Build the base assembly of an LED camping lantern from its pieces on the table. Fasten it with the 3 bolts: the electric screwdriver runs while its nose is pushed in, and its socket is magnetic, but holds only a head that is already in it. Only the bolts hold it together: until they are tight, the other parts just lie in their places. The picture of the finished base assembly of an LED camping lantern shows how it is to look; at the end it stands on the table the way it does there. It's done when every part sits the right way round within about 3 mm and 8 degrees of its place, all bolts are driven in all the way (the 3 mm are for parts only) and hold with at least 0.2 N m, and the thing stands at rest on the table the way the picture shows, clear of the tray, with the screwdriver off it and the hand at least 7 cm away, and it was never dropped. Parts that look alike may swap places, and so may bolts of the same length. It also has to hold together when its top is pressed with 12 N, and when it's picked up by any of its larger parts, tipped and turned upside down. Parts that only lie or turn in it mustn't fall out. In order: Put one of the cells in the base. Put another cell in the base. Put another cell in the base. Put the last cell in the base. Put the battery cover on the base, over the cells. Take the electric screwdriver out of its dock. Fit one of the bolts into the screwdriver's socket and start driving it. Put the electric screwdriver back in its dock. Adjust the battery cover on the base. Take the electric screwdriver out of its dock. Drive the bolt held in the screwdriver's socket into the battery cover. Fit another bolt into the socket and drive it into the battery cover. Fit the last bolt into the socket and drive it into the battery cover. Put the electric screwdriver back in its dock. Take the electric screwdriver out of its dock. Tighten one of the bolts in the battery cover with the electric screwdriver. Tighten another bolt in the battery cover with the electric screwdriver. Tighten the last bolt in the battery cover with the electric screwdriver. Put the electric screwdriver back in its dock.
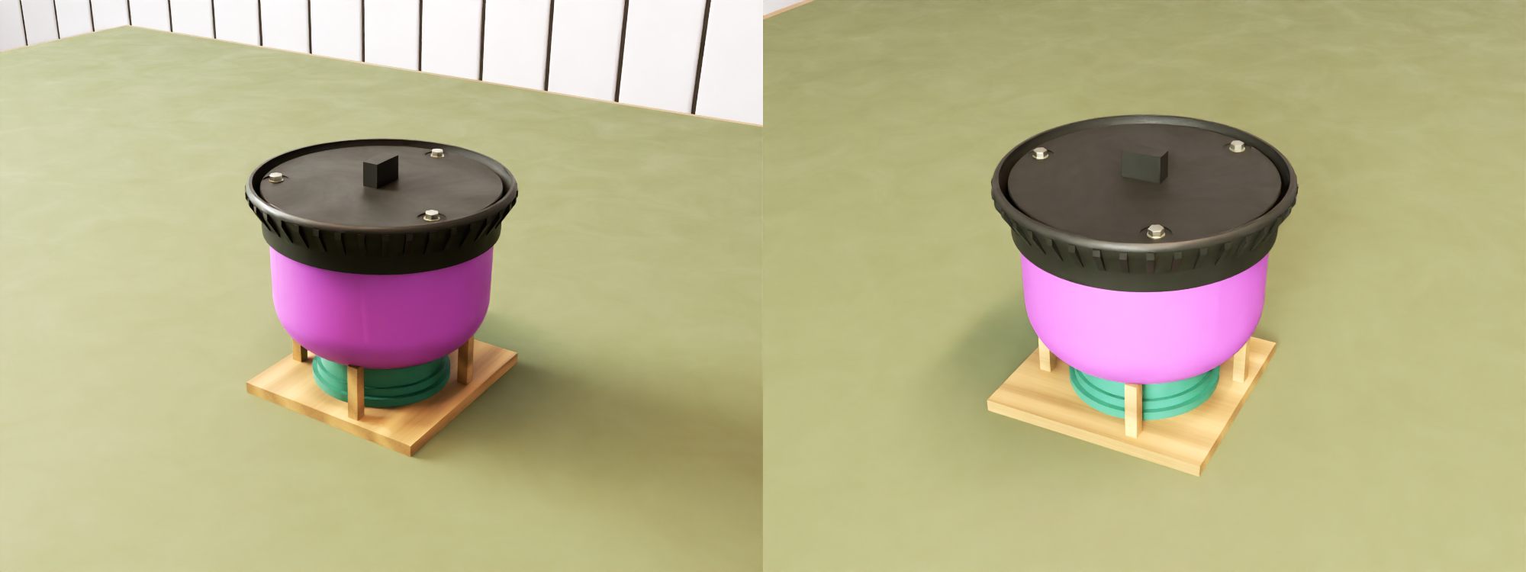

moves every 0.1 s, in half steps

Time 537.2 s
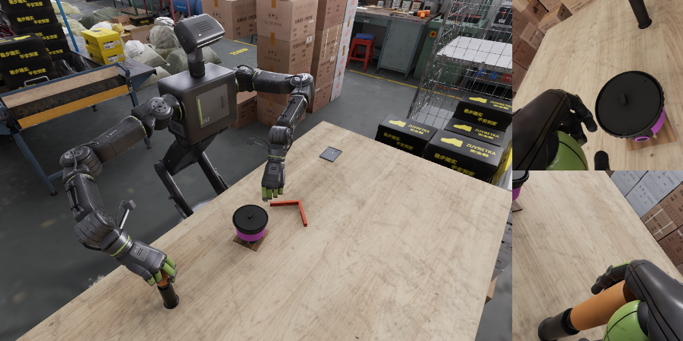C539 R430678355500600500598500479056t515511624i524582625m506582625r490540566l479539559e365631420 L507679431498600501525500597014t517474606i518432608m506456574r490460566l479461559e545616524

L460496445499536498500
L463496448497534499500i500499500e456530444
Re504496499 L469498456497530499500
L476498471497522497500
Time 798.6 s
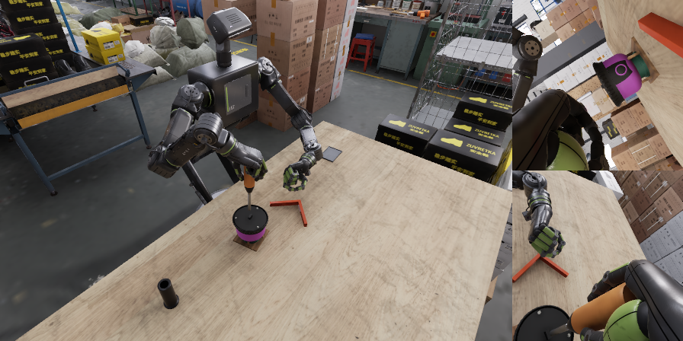C539 R493643417500600503599499514028t514524624i524567625m506567625r490543556l479541551e421643438 L536685444504514401600502505000t518461605i519449607m507455564r490458557l478459552e555679567

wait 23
Rm500490496
hold
B502500500
B512501499
B525502498
B534502498
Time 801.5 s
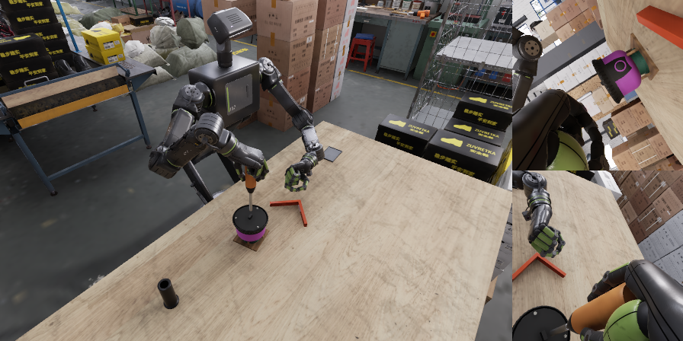C539 R495642415501600502599499514028t515524624i524567625m506567625r490543556l479541551e425643435 L538685442504514401600502504000t518461605i519449607m507455564r490458557l478459552e559679563

B534502498
B527502498
B513501499
R486488514499500498500t502521494
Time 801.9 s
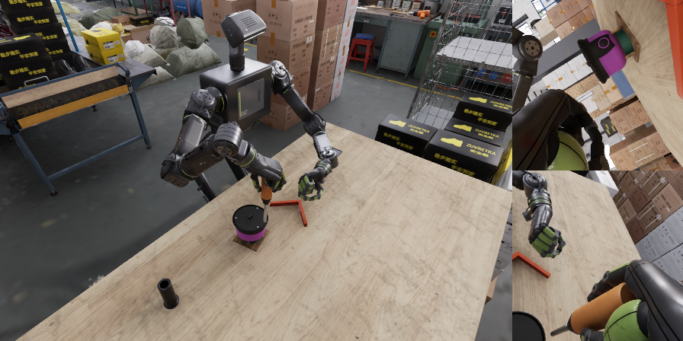C539 R507644406500600504599500514028t514524624i524567625m506567625r490543556l479541551e433643428 L549686432503515401600503504000t518461605i519449607m507455564r490458557l478459552e568679556

R486488514
hold
hold
hold
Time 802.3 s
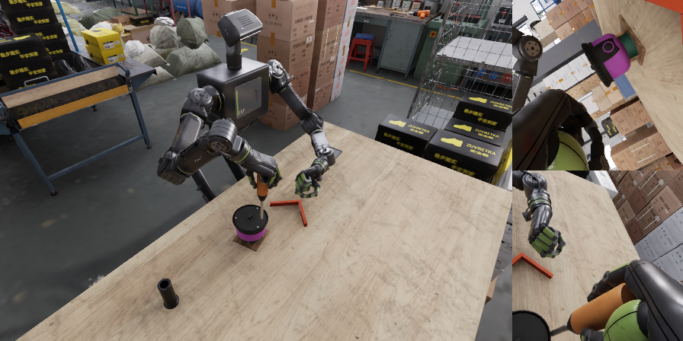C539 R504643408501600503599499513028t514524624i524567625m506567625r490543556l479541551e432644429 L547685434504514401600502504000t518461605i519449607m507455564r490458557l478459552e568679556

Rt503521494
hold
hold
hold
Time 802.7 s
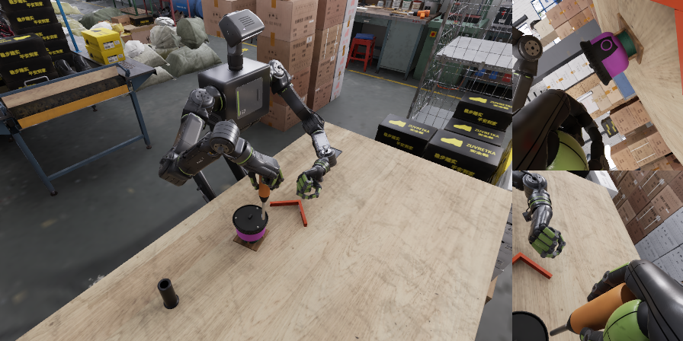C539 R505643407500600503599499514028t515524624i524567625m506567625r490543556l479541551e433644428 L547685434504514401600502504000t518461605i519449607m507455564r490458557l478459552e568679556

Rt502521494
hold
hold
hold
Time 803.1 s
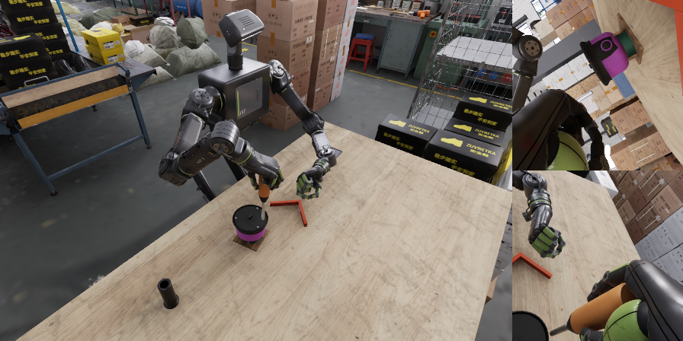C539 R505643407500600503599499514028t515524624i524567625m506567625r490543556l479541551e433644428 L547685434504514401600502504000t518461605i519449607m507455564r490458557l478459552e568679556

hold
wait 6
Rt501521494
hold
hold
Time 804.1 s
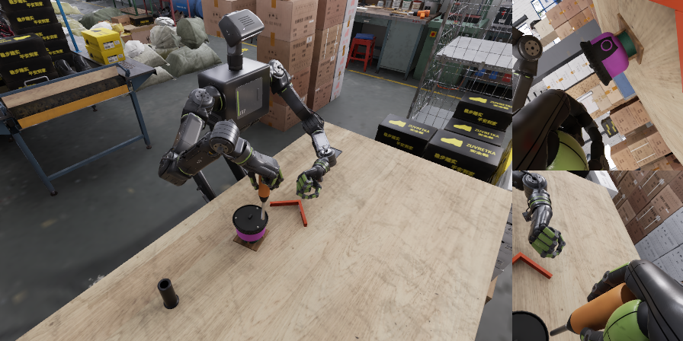C539 R505643407500600503599499514028t515524624i524567625m506567625r490543556l479541551e433644428 L547685434504514401600502504000t518461605i519449607m507455564r490458557l478459552e568679556

hold
hold
Rt502521494e520516501
Re536528504
Re543530505
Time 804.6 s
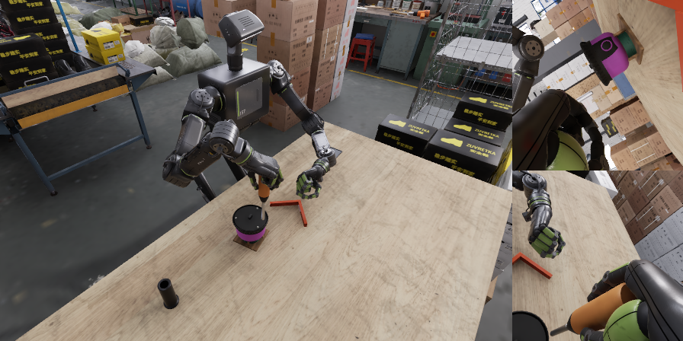C539 R504643407501600503599499514028t515524624i524567625m506567625r490543556l479541551e436647429 L547686434504514401600502504000t518461605i519449607m507455564r490458557l478459552e568679556

Re541524506
hold
hold
Re509502501
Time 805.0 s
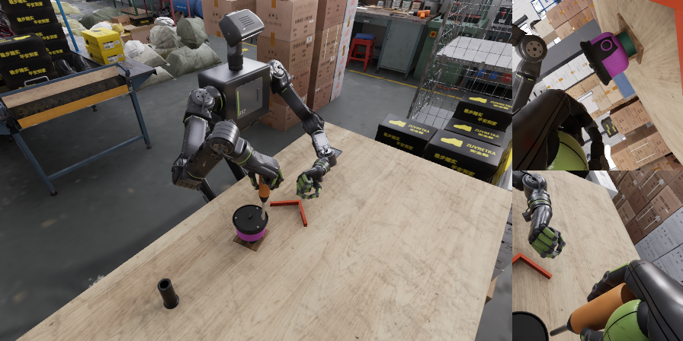C539 R505643407501600503599499513028t515524624i524567625m506567625r490543556l479541551e441650430 L548685434504514401600502504000t518461605i519449607m507455564r490458557l478459552e568679556

hold
hold
hold
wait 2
R494492500500504500500
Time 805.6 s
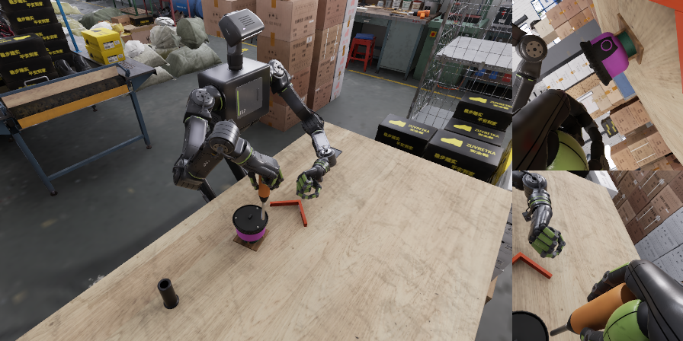C539 R505643407500600503599499514028t515524624i524567625m506567625r490543556l479541551e442650430 L547685434504514401600502504000t518461605i519449607m507455564r490458557l478459552e568679556

R479490491500516500500e465490498
R463488480500528500500e437482498
R453488473498534501500e423474501
R450488470500536500500e419468505
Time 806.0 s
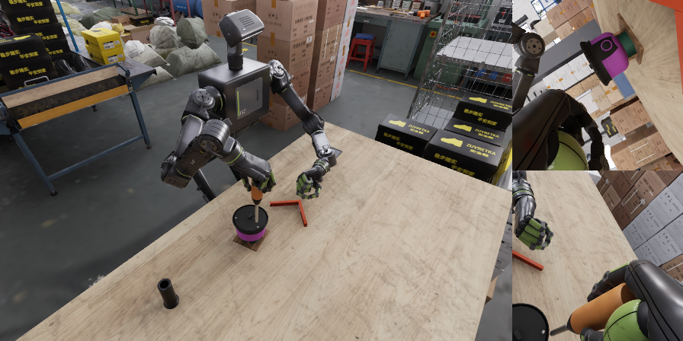C539 R499642404501600503600499499028t515524624i524567625m506567625r490543556l479541551e431647430 L547686434504514401600502504000t518461605i519449607m507455564r490458557l478459552e568679556

R448488470499536498500
R448490470499538498500
R449492468498538501500
R449496466498538501500e450484515
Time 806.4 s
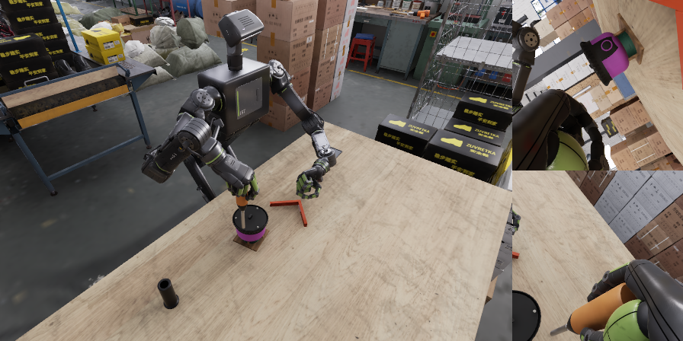C539 R487641395502600502595499468028t515524624i524567625m506567625r490543556l479541551e417643432 L547685434504514401600502504000t518461605i519449607m507455564r490458557l478459552e568679556

R447496467500538500500
R447494467500538500500
R449494466498538501500
R451494467498536501500
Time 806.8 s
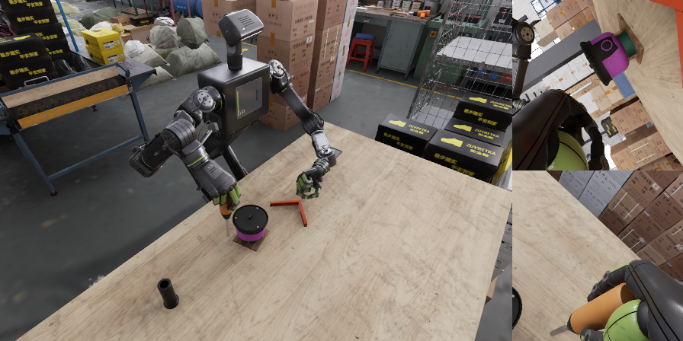C539 R476641387503600502582499442028t515524624i524567625m506567625r490543556l479541551e408639435 L547685434504514401600502504000t518461605i519449607m507455564r490458557l478459552e568679556

R451496467500536500500
R451496467500538500500t503521495
R452496469498538501500
R452496469498538501500
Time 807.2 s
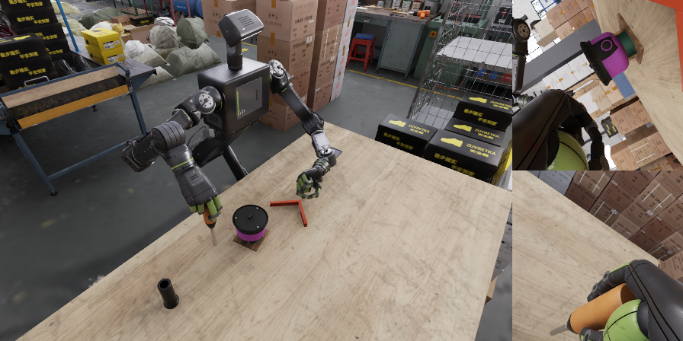C539 R465641379503600501563499422028t515524625i524567625m506567625r490543556l479541551e401636438 L547685434504514401600502504000t518461605i519449607m507455564r490458557l478459552e568679556

R450498470498538501500t502521494
R448500470499538503500e491502505
R449500472501536502500
R449500472500536500500
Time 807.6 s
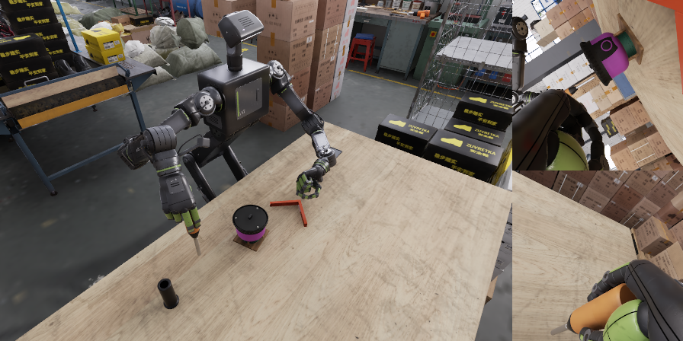C539 R454642372503600500538499408028t515524625i524567625m506567625r490543556l479541551e399635440 L547686434504514401600502504000t518461605i519449607m507455564r490458557l478459552e568679556

R448498468498538501500
R449502466498538501500
R449502466498538501500
R449504468501536502500t501521494
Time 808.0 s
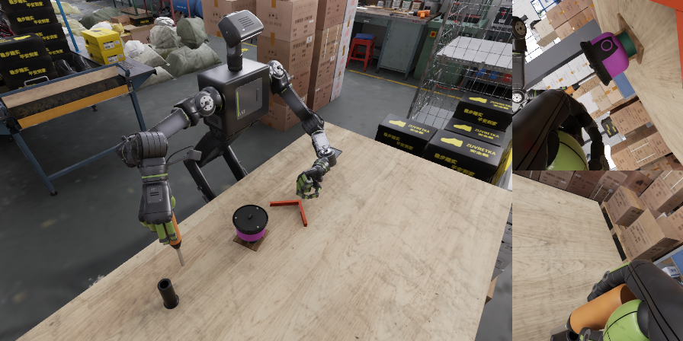C539 R443644364503600499510499401028t515524625i524567625m506567625r490543556l479541551e398633440 L547685434504514401600502504000t518461605i519449607m507455564r490458557l478459552e568679556

R447502467501536502500
R449500468498536501500
R459502475498532501500
R470502483498524501500
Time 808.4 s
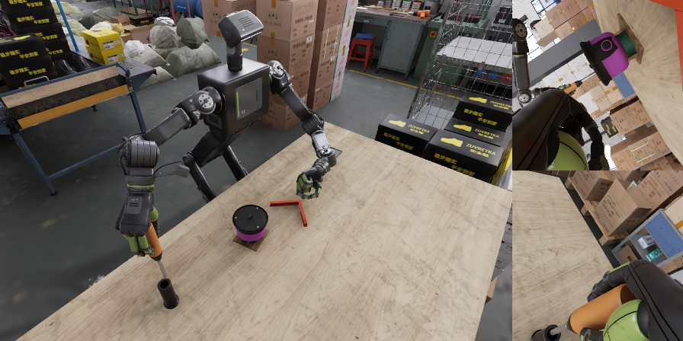C539 R432645356502600499484499401028t515524625i524567625m506567625r490543556l479541551e400633439 L547685434504514401600502504000t518461605i519449607m507455564r490458557l478459552e568679556

R485498495
hold
R500494504501500502500
hold
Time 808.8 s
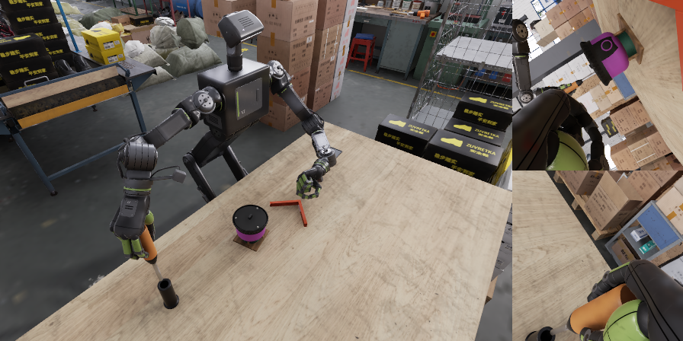C539 R430646355501600499479499402028t515524625i524567625m506567625r490543556l479541551e401634438 L547685434504514401600502504000t518461605i519449607m507455564r490458557l478459552e568679556

hold
hold
hold
hold
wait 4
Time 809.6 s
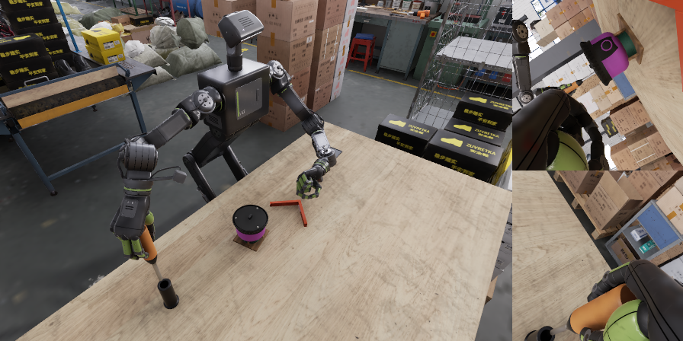C539 R430646355501600499479499402028t515524625i524567625m506567625r490543556l479541551e401634438 L547685434504514401600502504000t518461605i519449607m507455564r490458557l478459552e568679556

R498500507499500498500
R496510508
R496518508
R496520508
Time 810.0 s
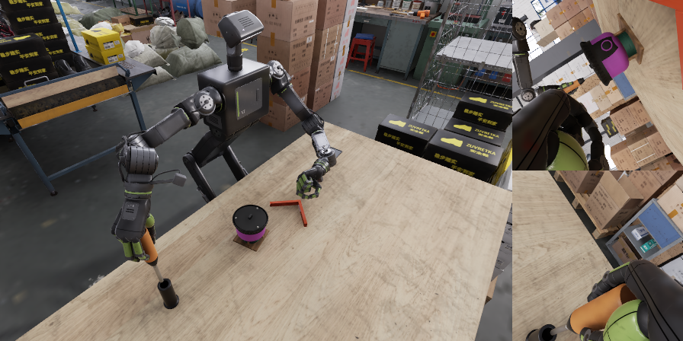C539 R430649355502600499479499402028t515524625i524567625m506567625r490543556l479541551e398633440 L547685434504514401600502504000t518461605i519449607m507455564r490458557l478459552e568679556

R500520506501500497500
R501518504
R501520504
R501520504
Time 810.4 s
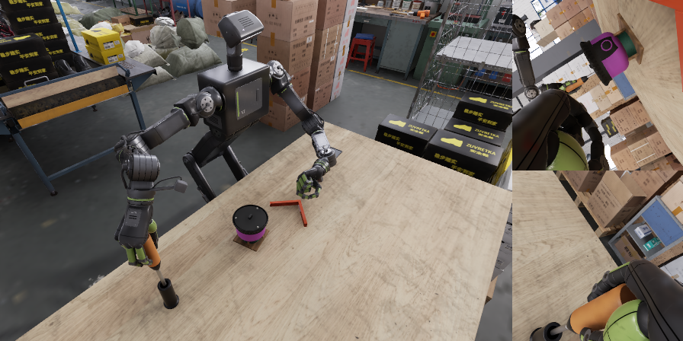C539 R431655355503600499479500402028t515524625i524567625m506567625r490543556l479541551e397634441 L547685434504514401600502504000t518461605i519449607m507455564r490458557l478459552e568679556

R500520504
R500518504
R502526506
R500536506
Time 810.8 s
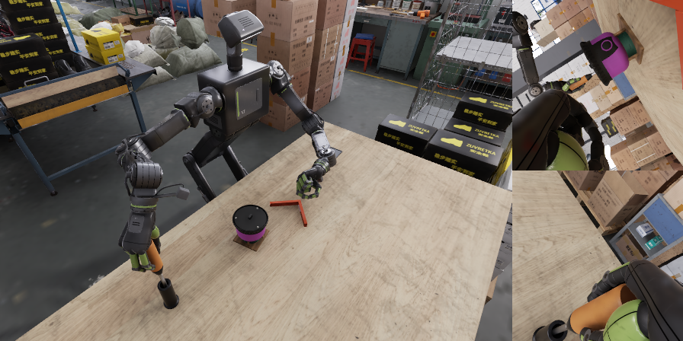C539 R431661355503600499479500402028t515524625i524567625m506567625r490543556l479541551e396637442 L547685434504514401600502504000t518461605i519449607m507455564r490458557l478459552e568679556

R498546505
R497550503
R497546503e499524509
R497540503
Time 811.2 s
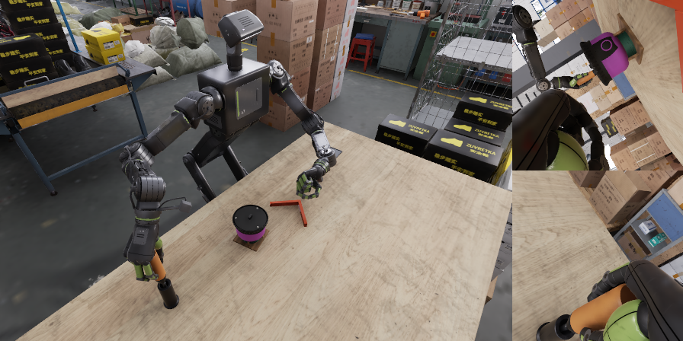C539 R430672355503600499479500402028t515524625i524567625m506567625r490543556l479541551e396644444 L547685434504514401600502504000t518461605i519449607m507455564r490458557l478459552e568679556

R500526504
hold
R500496504
hold
hold
